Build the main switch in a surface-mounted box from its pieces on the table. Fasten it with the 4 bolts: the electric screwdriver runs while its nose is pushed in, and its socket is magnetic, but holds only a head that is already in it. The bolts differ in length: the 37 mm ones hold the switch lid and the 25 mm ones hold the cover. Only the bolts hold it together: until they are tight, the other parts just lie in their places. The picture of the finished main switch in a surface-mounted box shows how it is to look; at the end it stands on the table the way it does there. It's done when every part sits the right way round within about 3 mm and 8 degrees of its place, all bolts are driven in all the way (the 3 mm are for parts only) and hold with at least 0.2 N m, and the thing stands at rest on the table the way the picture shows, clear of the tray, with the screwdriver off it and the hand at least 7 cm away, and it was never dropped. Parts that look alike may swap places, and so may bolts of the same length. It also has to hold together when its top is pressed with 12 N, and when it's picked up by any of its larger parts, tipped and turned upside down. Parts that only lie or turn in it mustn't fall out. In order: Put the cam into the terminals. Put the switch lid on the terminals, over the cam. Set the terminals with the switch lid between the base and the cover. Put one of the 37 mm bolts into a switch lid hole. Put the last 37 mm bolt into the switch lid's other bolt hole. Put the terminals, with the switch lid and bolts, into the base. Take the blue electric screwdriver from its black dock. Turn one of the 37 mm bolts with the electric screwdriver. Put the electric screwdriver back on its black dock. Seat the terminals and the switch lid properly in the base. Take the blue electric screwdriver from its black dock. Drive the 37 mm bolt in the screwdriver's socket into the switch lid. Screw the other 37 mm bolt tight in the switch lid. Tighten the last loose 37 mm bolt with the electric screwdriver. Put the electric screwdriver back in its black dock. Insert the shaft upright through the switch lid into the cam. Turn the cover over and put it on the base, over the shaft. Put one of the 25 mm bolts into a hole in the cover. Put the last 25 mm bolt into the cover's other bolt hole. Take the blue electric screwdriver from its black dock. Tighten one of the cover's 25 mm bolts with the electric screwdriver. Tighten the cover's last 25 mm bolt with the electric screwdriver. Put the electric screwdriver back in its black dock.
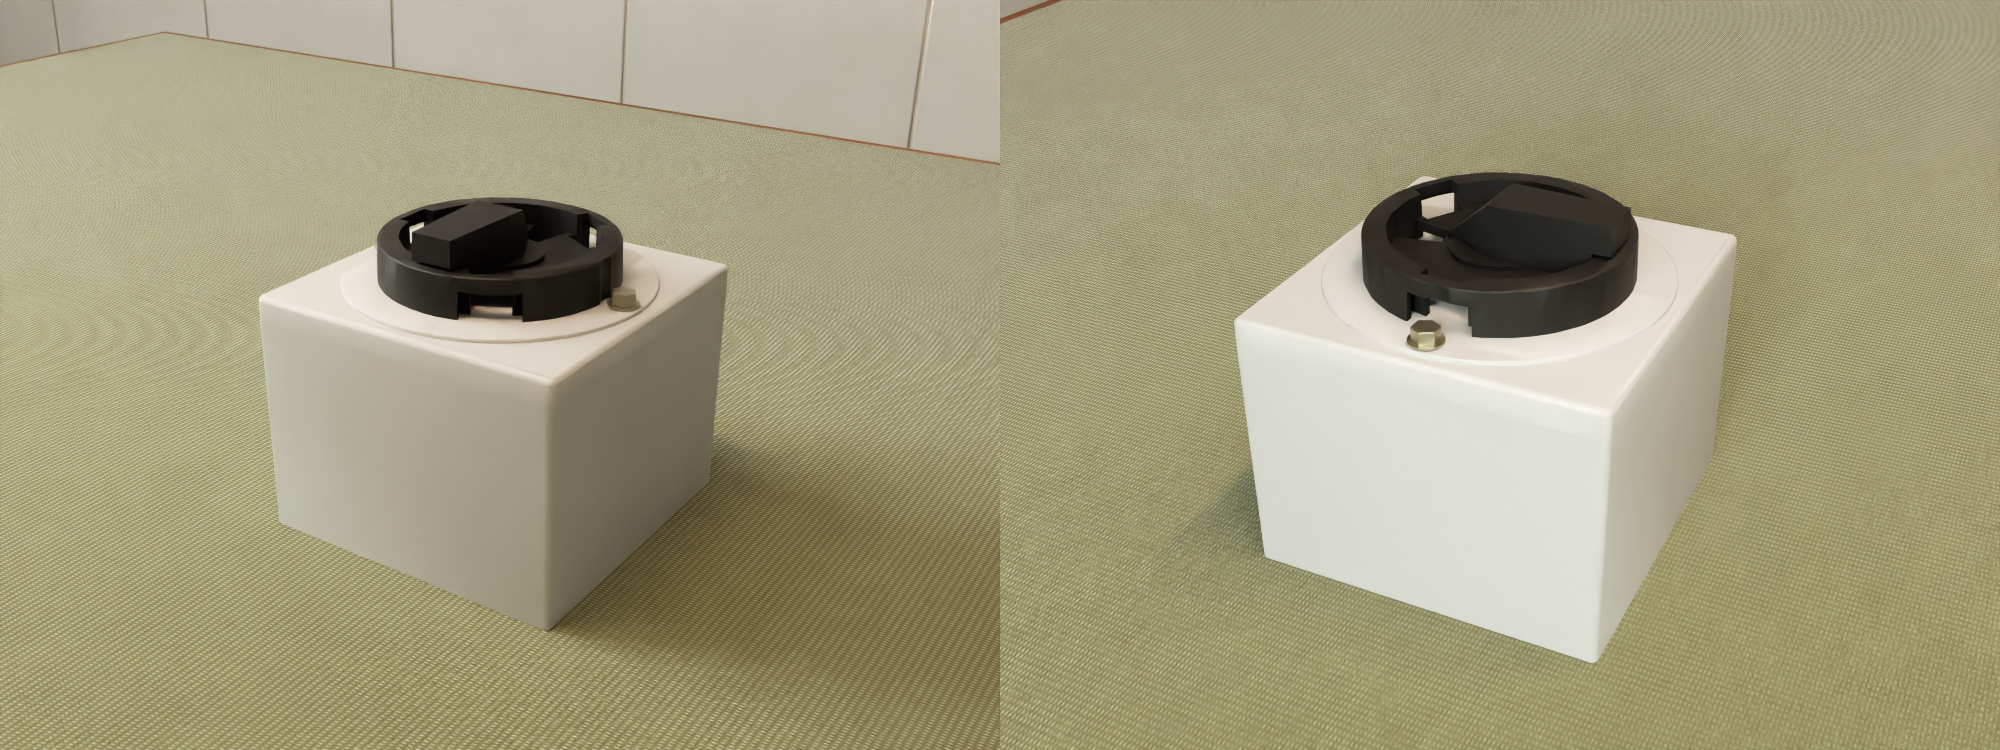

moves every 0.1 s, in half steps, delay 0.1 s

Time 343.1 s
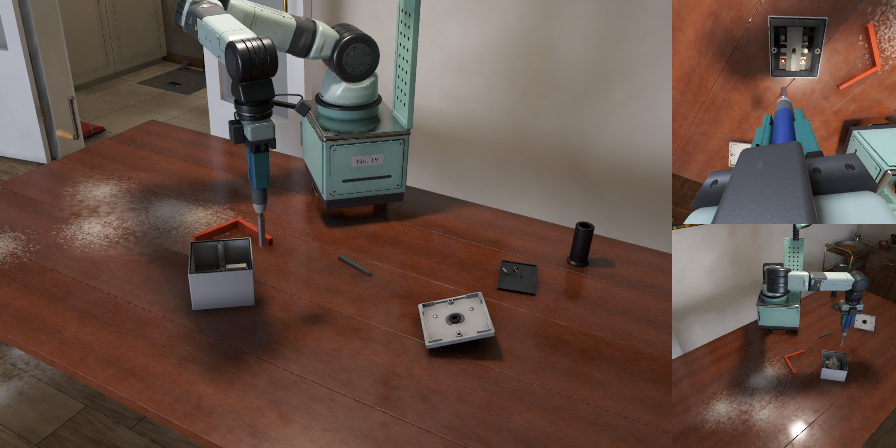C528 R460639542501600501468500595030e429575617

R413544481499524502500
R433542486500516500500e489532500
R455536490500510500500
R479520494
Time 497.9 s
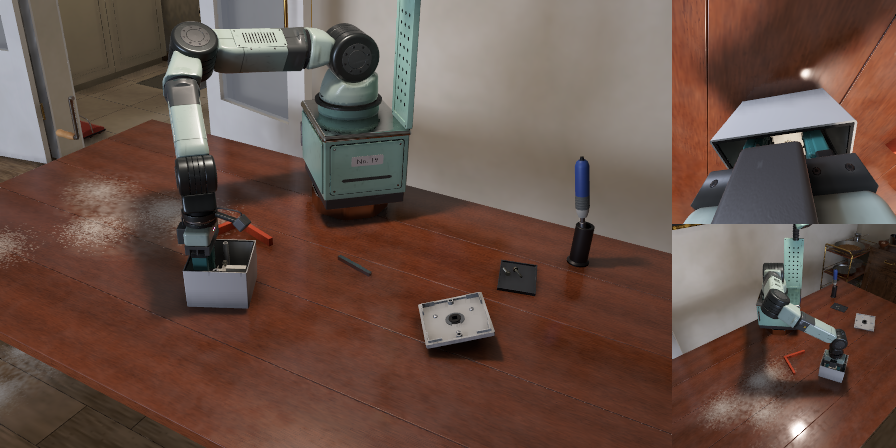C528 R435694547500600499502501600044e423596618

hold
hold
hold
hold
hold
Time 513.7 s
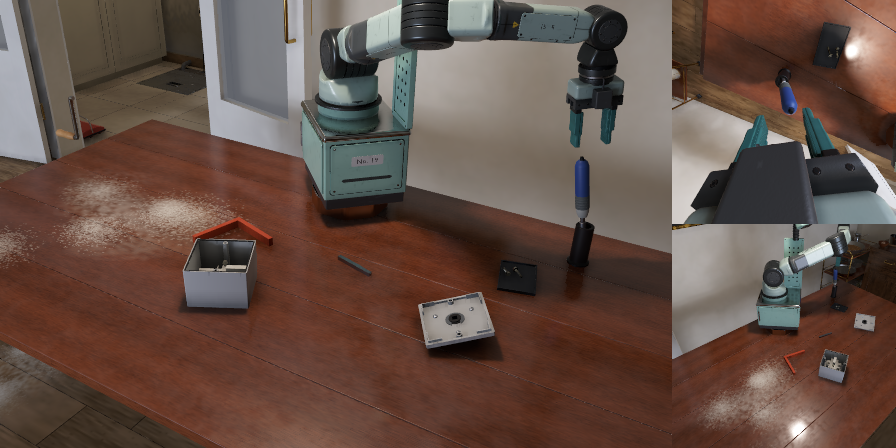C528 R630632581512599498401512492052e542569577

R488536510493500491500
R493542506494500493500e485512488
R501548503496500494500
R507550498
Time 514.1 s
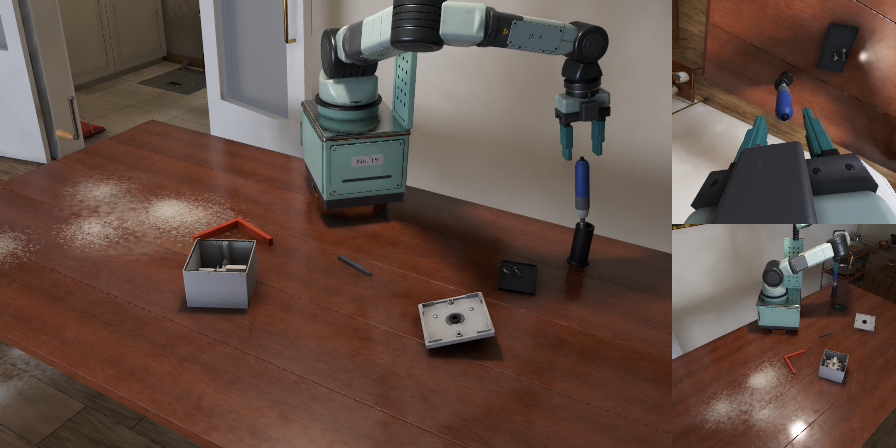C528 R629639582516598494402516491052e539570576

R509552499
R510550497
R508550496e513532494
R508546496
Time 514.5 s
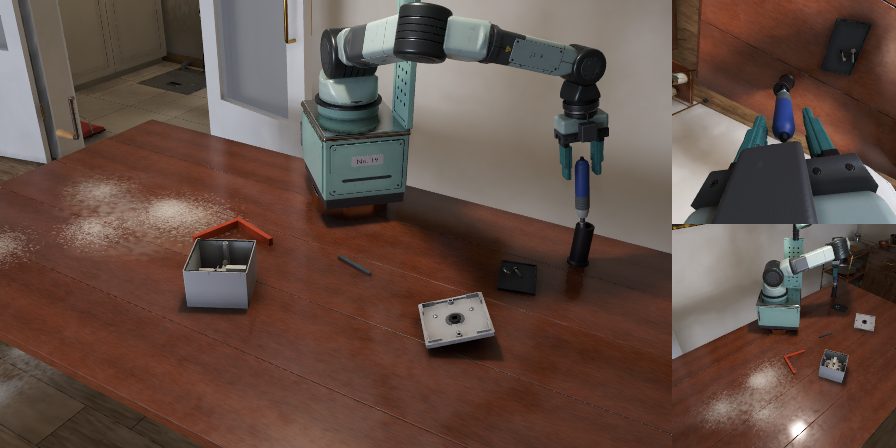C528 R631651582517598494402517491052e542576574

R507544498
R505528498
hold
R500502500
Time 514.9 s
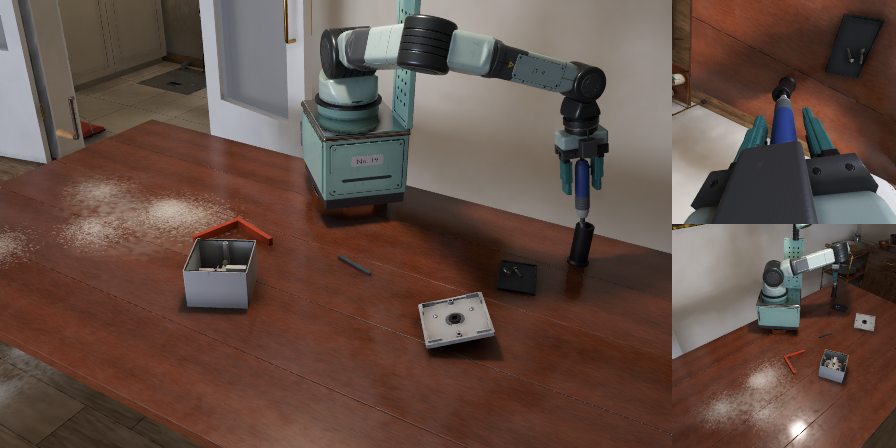C528 R632658581517598494402517491052e543580574

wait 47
R501500498
R501502496
R501502496
R501502496
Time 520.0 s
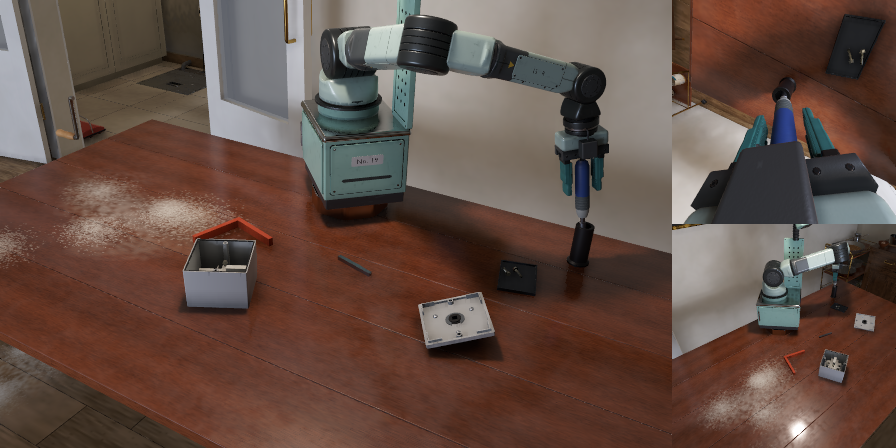C528 R632658581517598494402517491052e543580574

hold
hold
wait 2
R500500500500500500460
R500500500500500500460
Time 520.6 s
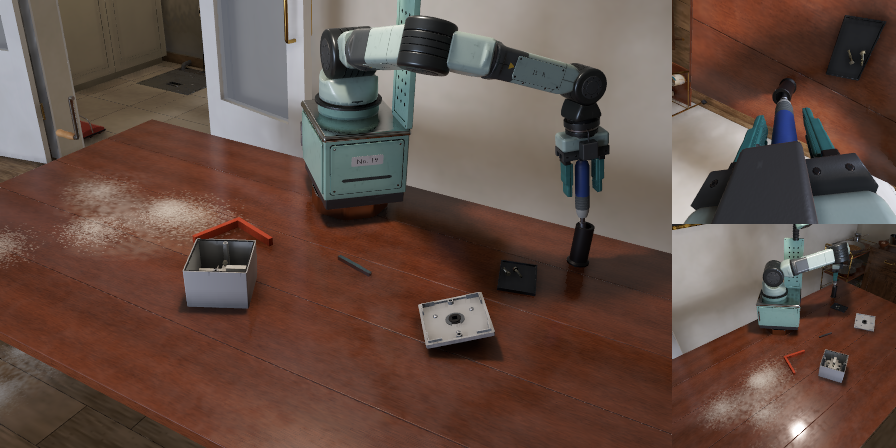C528 R632658581517598494402517491052e543580574

R500500500500500500460
R500500500500500500467
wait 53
R500496500
R497486501
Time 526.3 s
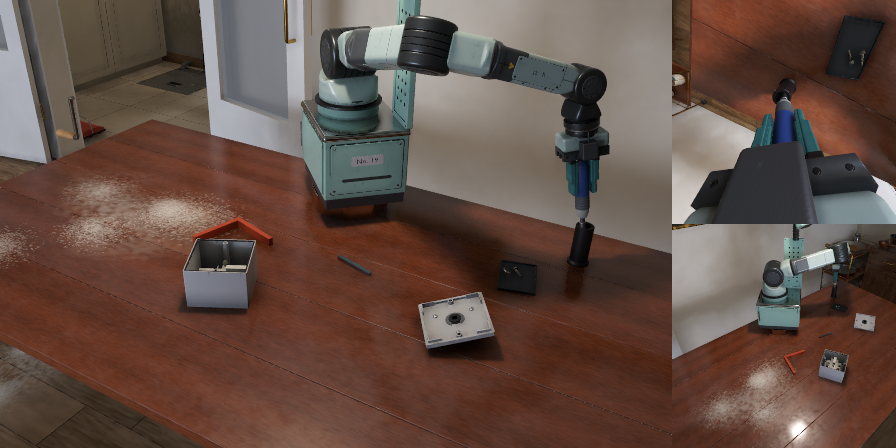C528 R632658581517598494402517491030e543580574

R495470502
R490448503e487476502
R488434504
R487426506
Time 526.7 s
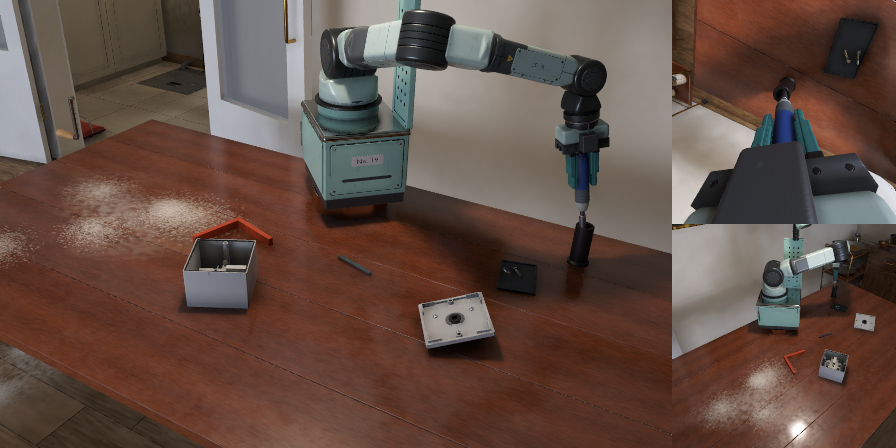C528 R630651581517598494402517491030e541575574

R485424505
R484426503e478466507
R477428500500502500500
R463440495502508501500
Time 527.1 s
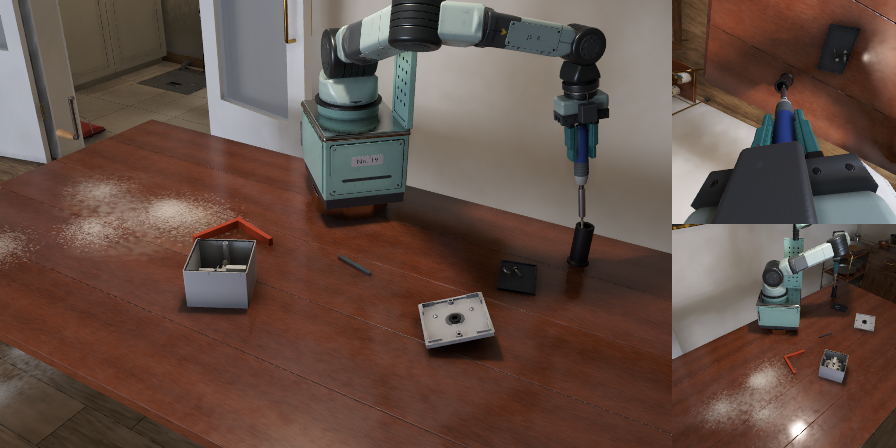C528 R627635582517598494402517491030e536567576

R445452486504514501500
R425462479504522501500e427470497
R407468474506528502500
R399476474506532502500
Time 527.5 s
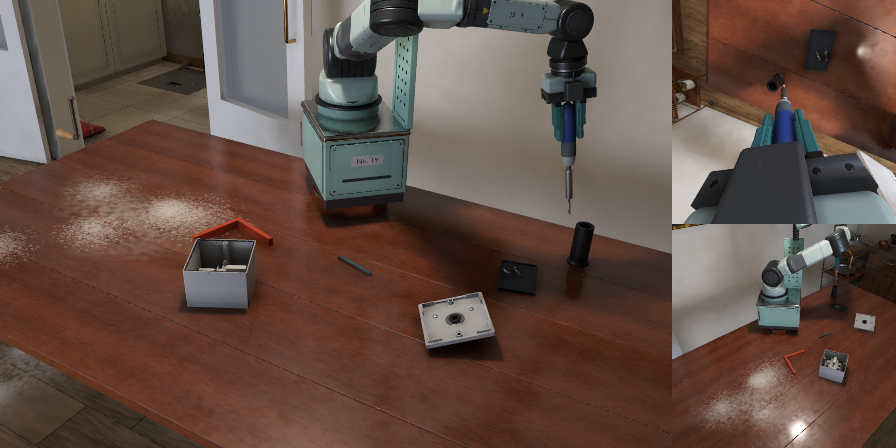C528 R614626579516599494401516504030e521560576

R397482473506530502500e404474505
R397488473506528502500
R394490474506528502500e400484512
R396492475506528502500
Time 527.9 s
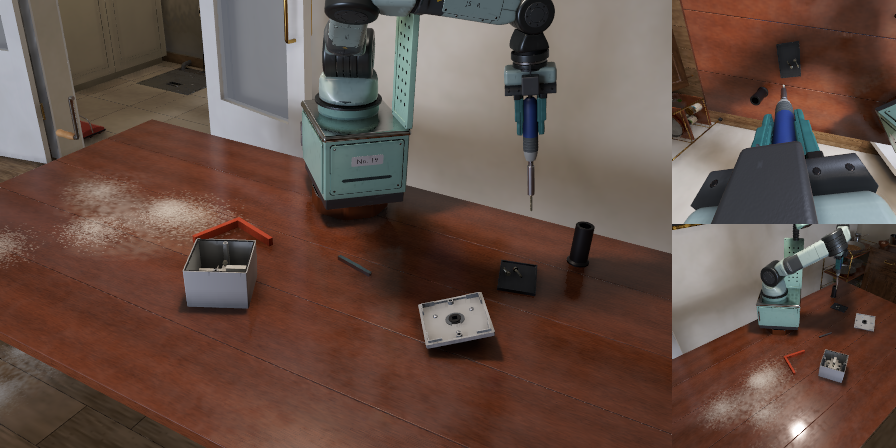C528 R592622574514599495404514525030e501555578

R396492475506528502500e406488523
R396494475504526501500
R394494474504524501500e409494533
R395496472504524501500
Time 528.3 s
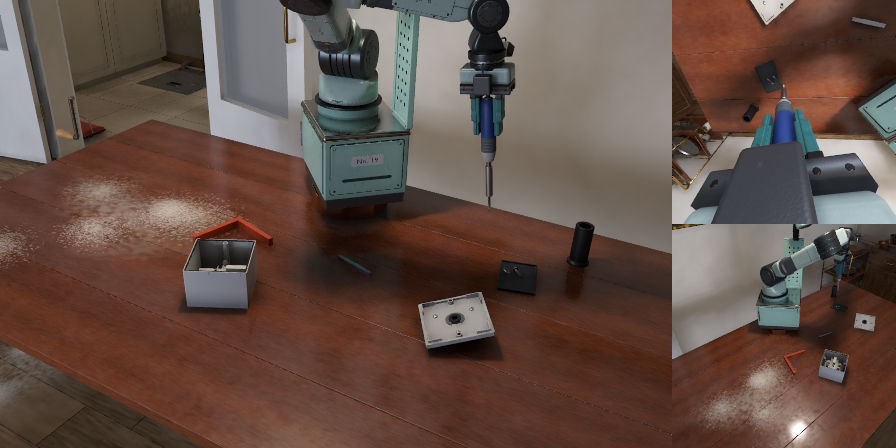C528 R573621569512599496410513542030e486553582

R394496474504526501500e418500538
R396498475503526503500
R396498475503524503500e427504543
R393500473503526503500
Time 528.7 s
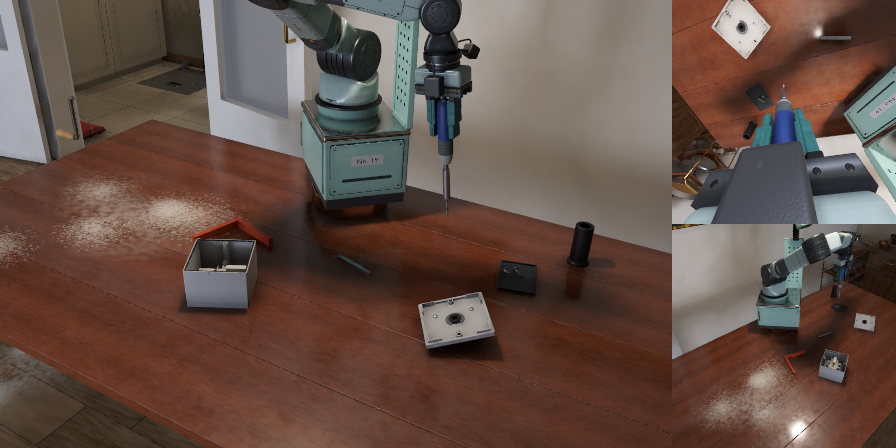C528 R549621564510599496420510560030e464552593

R392502475504526501500e430510547
R396504477504526501500
R394504474504526501500e443512545
R397502473503524503500
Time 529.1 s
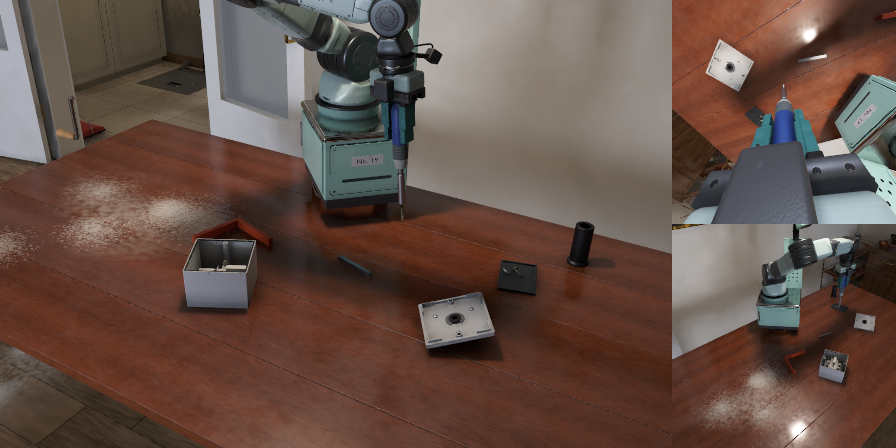C528 R526622559508600497433508574030e451554603

R393504472503524503500e454512543
R396506475503526503500
R396508475501526503500e462512539
R396508475501526503500
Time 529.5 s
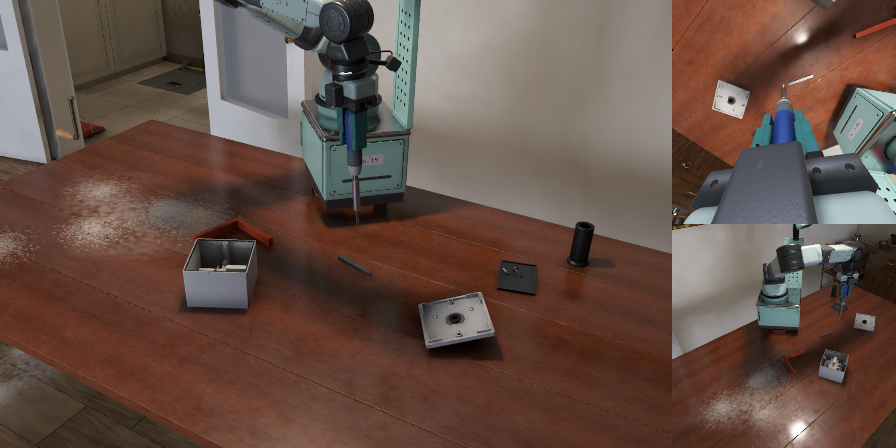C528 R504623553506600498447505585030e442556612

R394510474503526503500e469516531
R394510474503526503500
R398512475501526503500e477516523
R394516474501528503500
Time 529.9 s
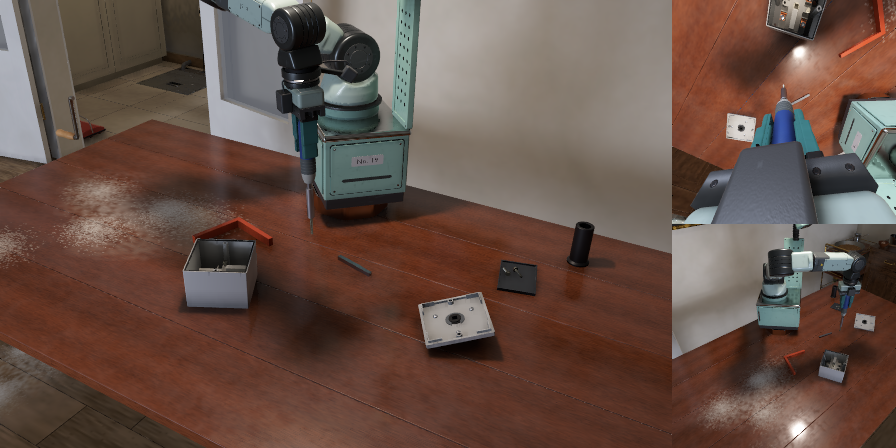C528 R482625548504600499464502593030e436560618

R398520475501530503500e483518513
R398524475501530504500
R403528475501530504500e487522502
R407536474501530503500
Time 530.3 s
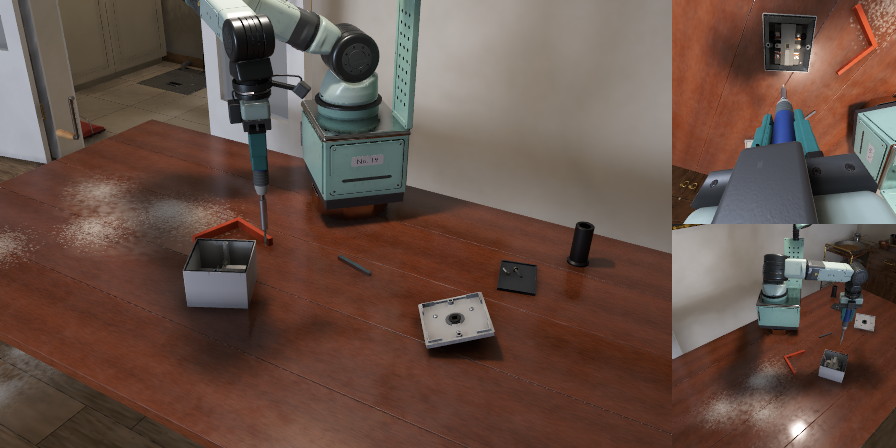C528 R461630543502600499485501599030e433564620

R418542479501526503500
R435542485501518503500e488530491
R459532489499510502500
R483518494
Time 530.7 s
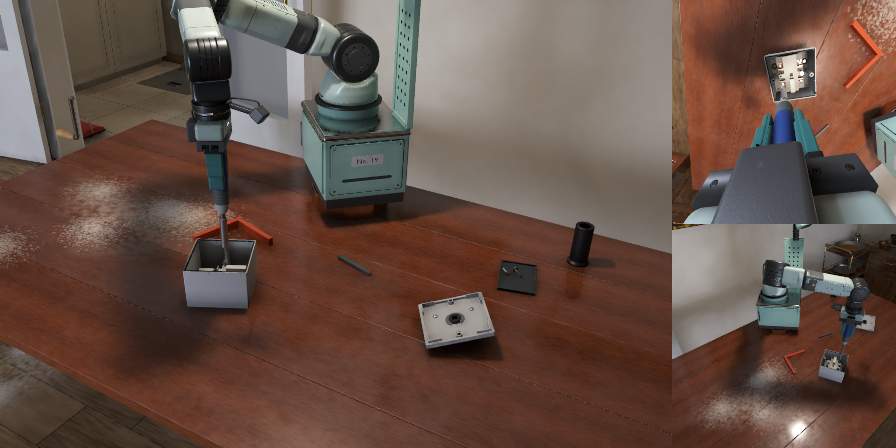C528 R446637539501600500500500600030e431568619

R497504497500502500500
hold
hold
hold
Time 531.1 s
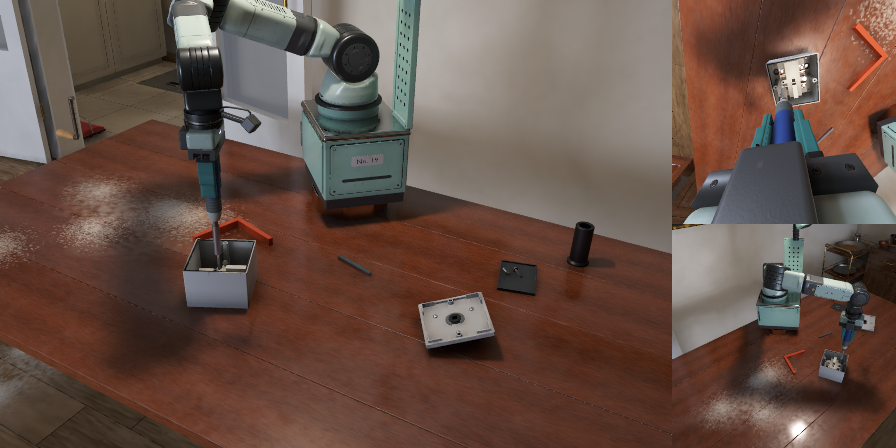C528 R444640539500600500503500600030e431570618

Re511480500
Re527452495
Re541432492
Re549430488
Re552436485
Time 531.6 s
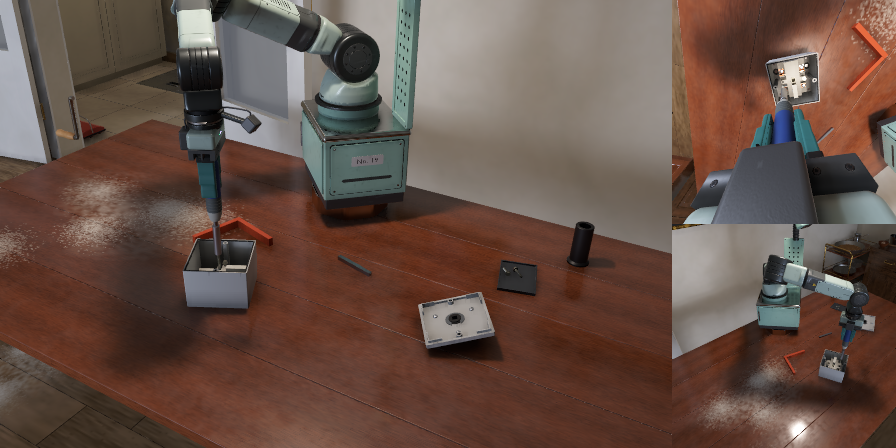C528 R444640539501600500503500600030e438559617

Re555442484
Re554450481
Re556454480
Re554460479
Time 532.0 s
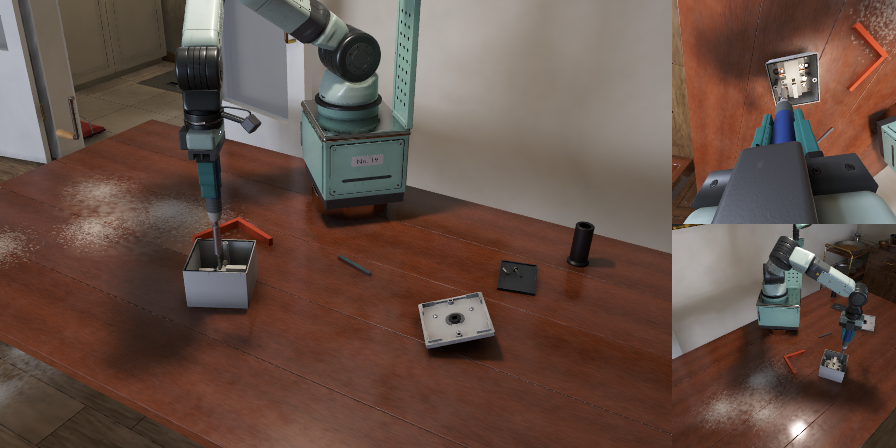C528 R444640539501600500503500600030e449548613

Re555466478
Re553472479
Re551476478
Re551478476
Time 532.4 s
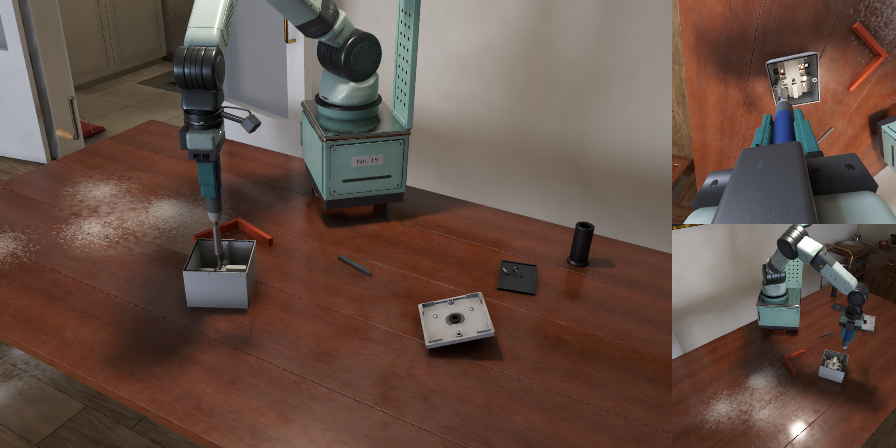C528 R444640539501600500503500600030e460542608

Re551482476
Re549486477
Re549490477
hold
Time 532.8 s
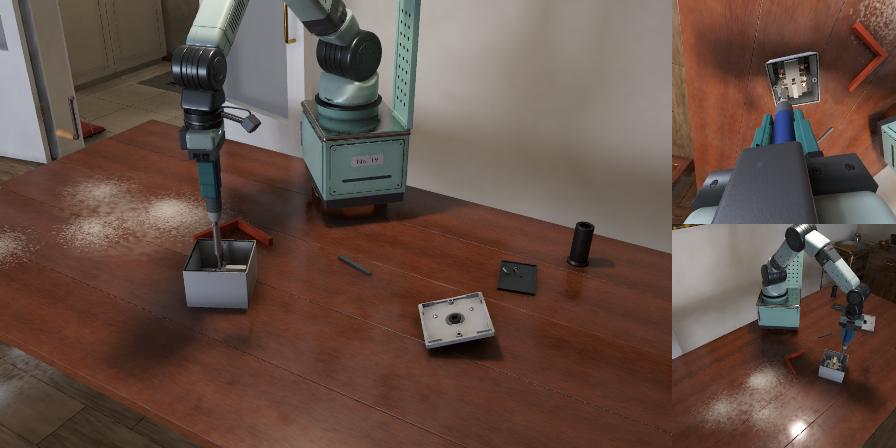C528 R444640539501600500503500600030e470539603

hold
hold
hold
hold
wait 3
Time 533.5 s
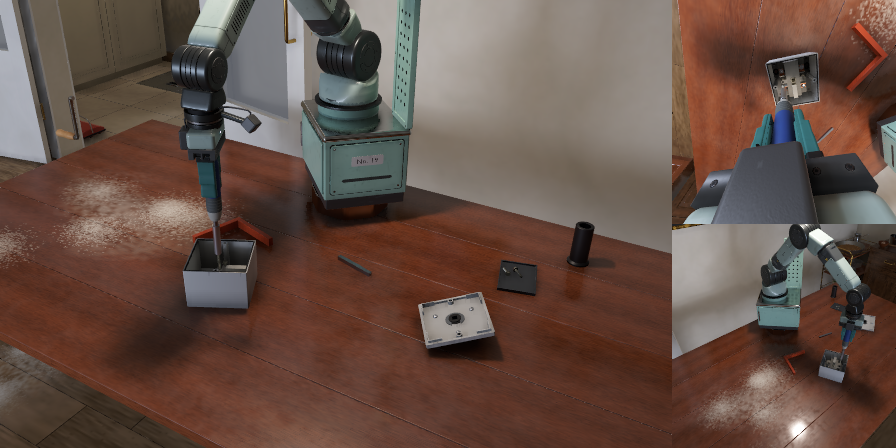C528 R444640539501600500503500600030e471539603

hold
hold
hold
hold
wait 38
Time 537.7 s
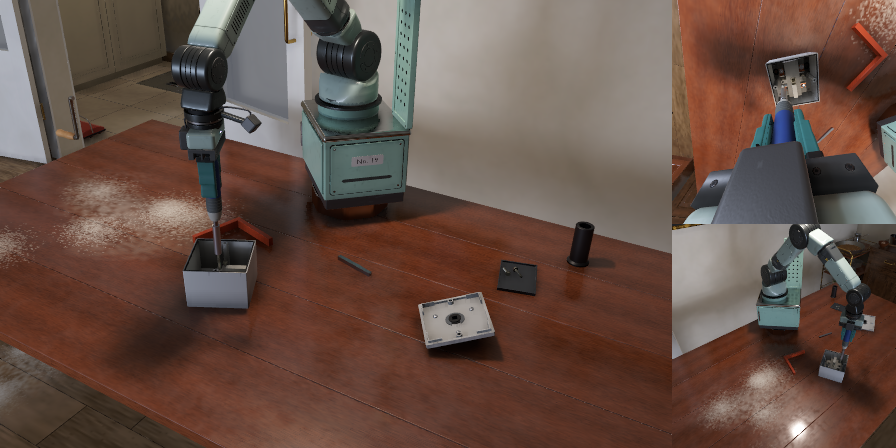C528 R444640539501600500503500600030e471539603

hold
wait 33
R500502500
R498510499
R498518499499500502500
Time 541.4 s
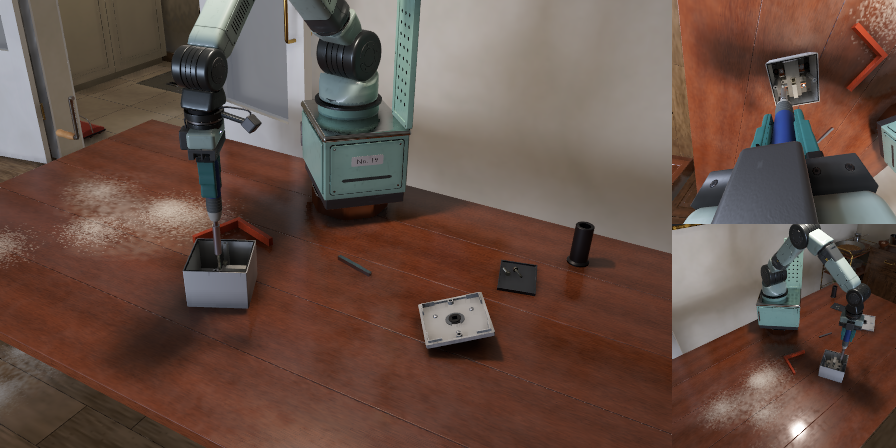C528 R444640539501600500503500600030e471539603

R498520499
R499520497
R498518499
R500514500
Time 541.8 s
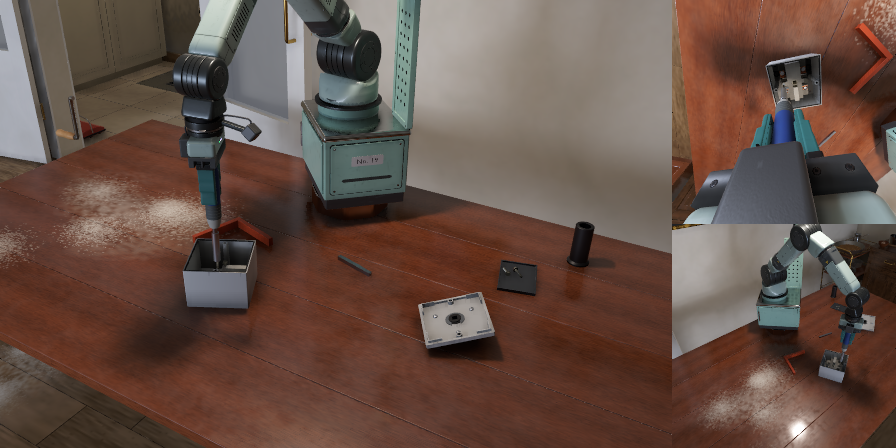C528 R443644538500600500503500600030e470540601

R500506500
hold
hold
hold
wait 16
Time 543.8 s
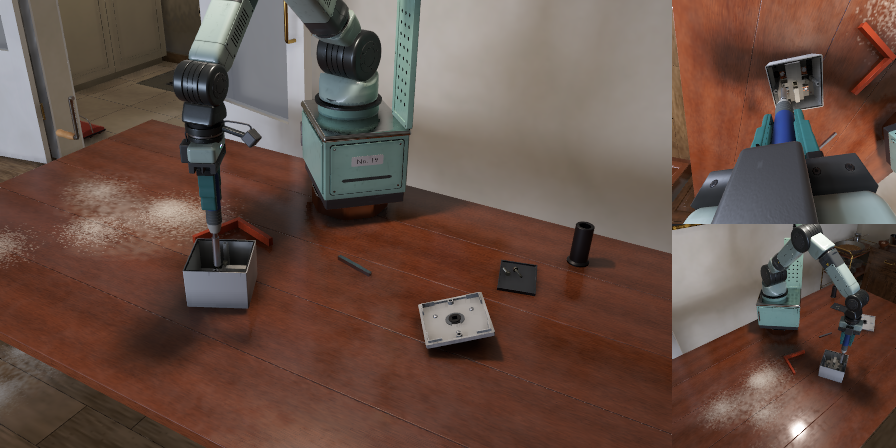C528 R443646538500600500503500600030e470541601

hold
hold
hold
hold
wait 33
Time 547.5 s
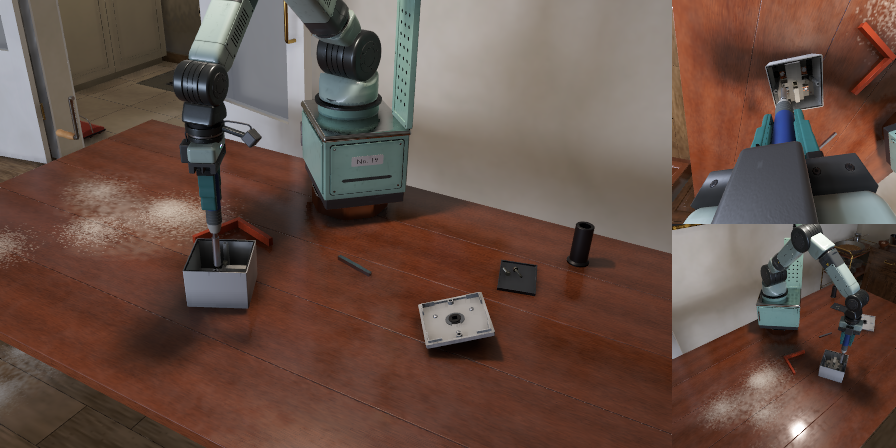C528 R443646538500600500503500600030e470541601

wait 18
R500500500
R500502500
R501504503
R501504503
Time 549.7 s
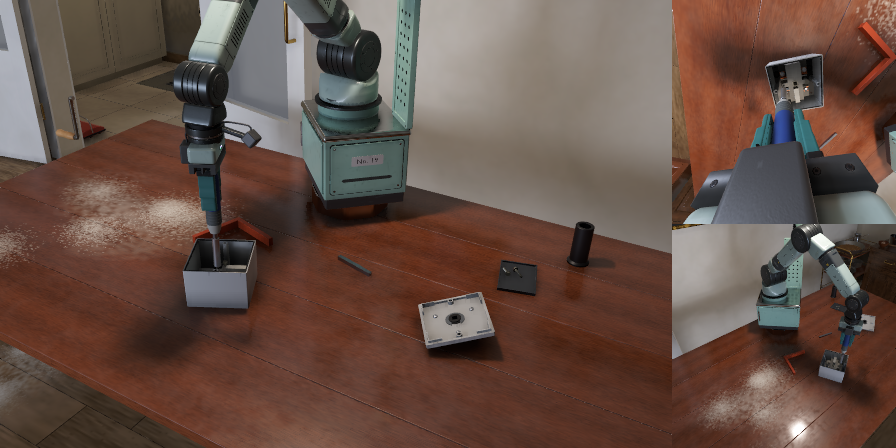C528 R443647538500600500503500600030e470541600

R502504501
R500504500
R500504500
R498506499
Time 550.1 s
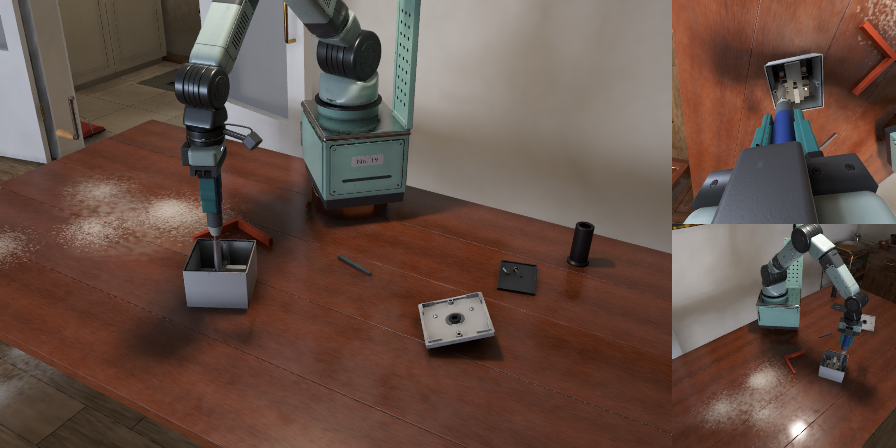C528 R444648539500600500503500600030e470542600

R500508500
R500510500
R500510500
R500510500
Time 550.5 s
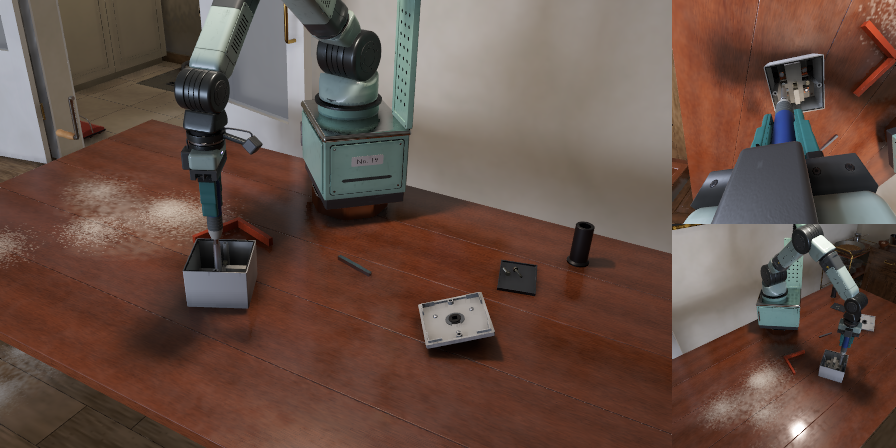C528 R444650539500600500503500600030e469543599

R500510500
R500510500
R500508500
R500508500
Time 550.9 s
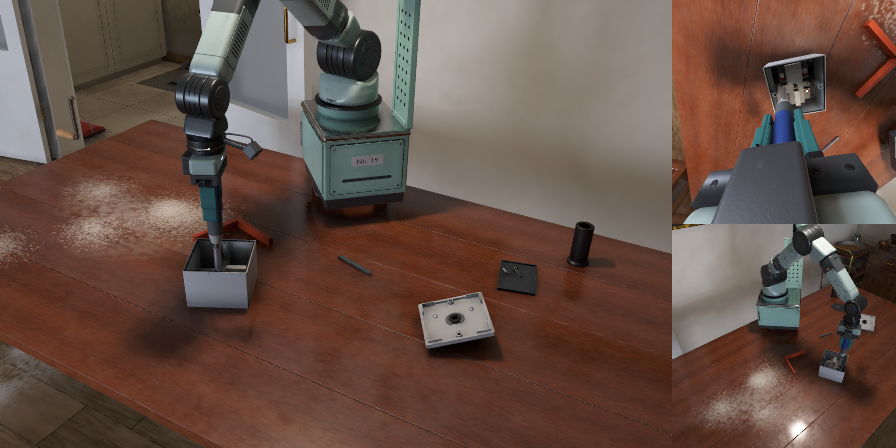C528 R444653539500600500503500600030e469544598

R500508500
R500506500
R500504500
R500504500
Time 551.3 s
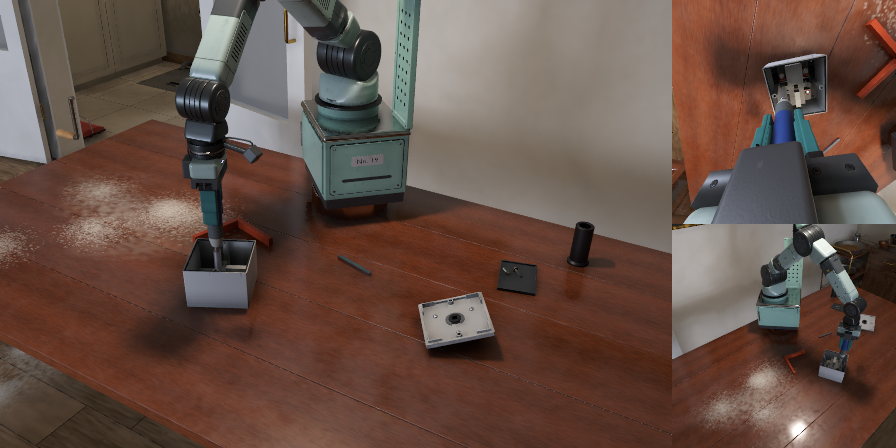C528 R444654539500600500503500600030e468545598

R500504500
R500504500
R500504500
R500504500
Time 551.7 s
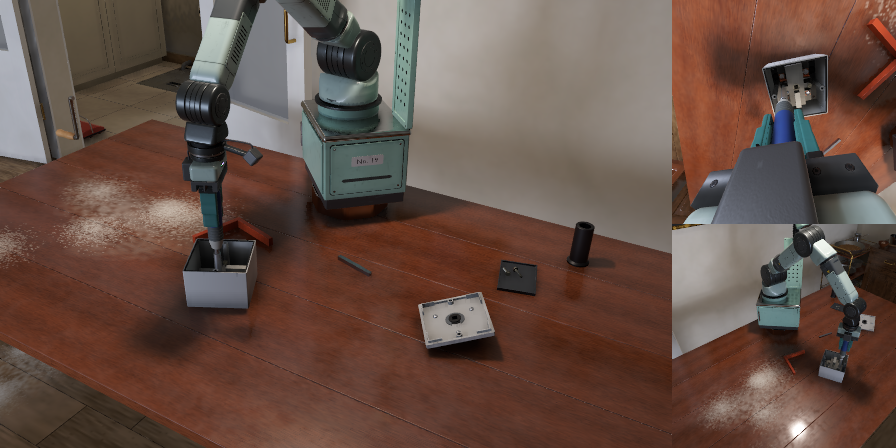C528 R444655539500600500503500600030e468545597

R500498500
hold
hold
hold
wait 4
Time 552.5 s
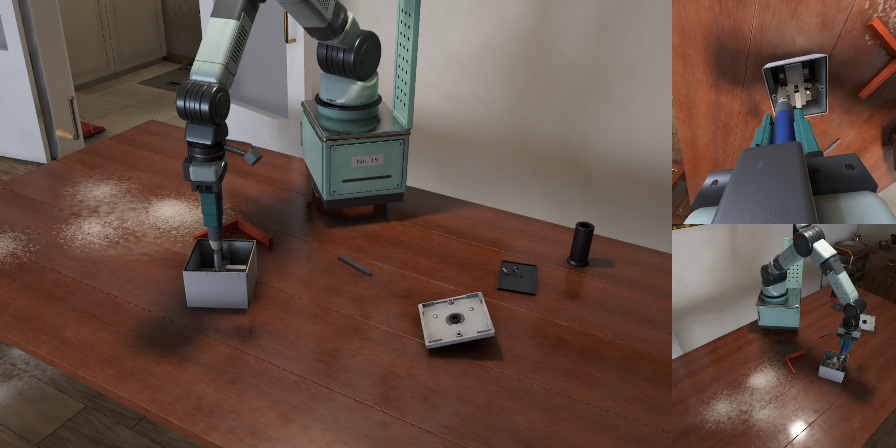C528 R444655539500600500503500600030e468545597

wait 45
R497498501
hold
hold
R500498500502500501500
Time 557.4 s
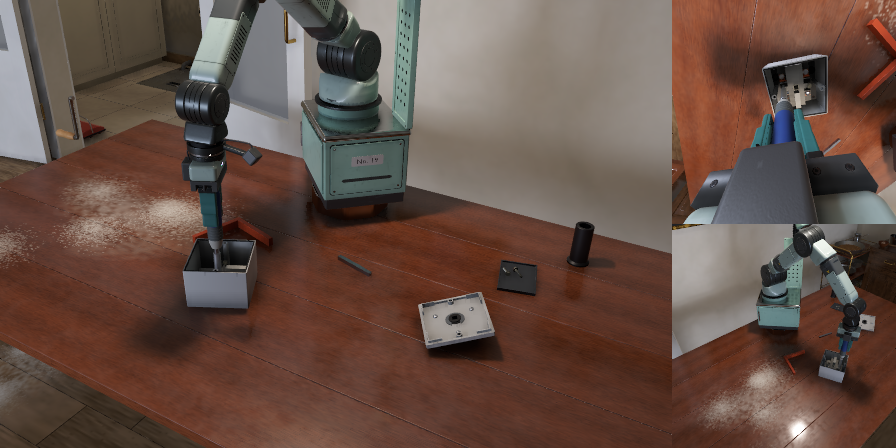C528 R443655539500600500503500600030e468545597

hold
hold
hold
hold
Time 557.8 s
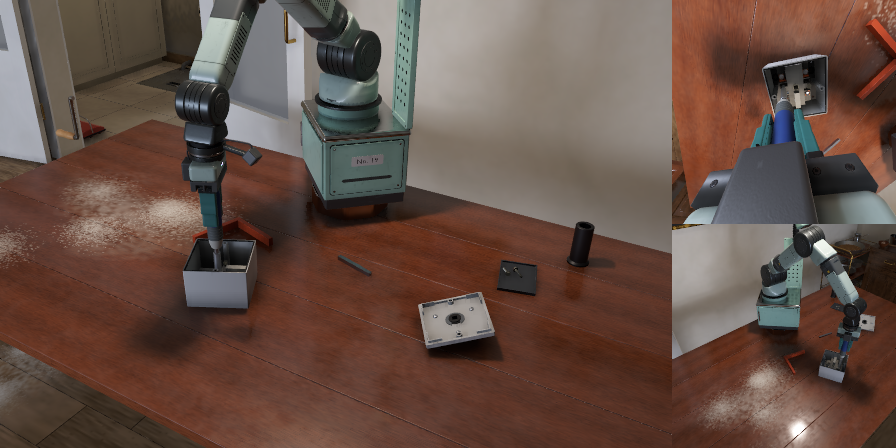C528 R443655539500600500503500600030e468545597

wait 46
R499502502
R499508502
R500510500
R500510500
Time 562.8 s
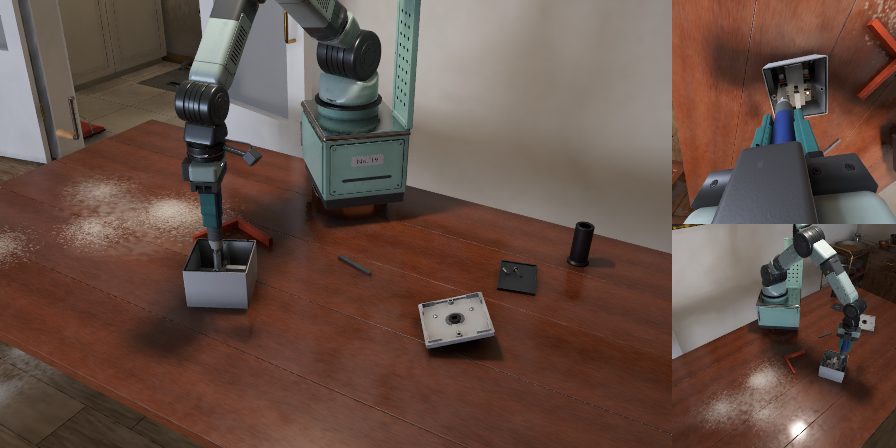C528 R443656539500600500503500600030e468545597

R499508502
hold
hold
R499508502
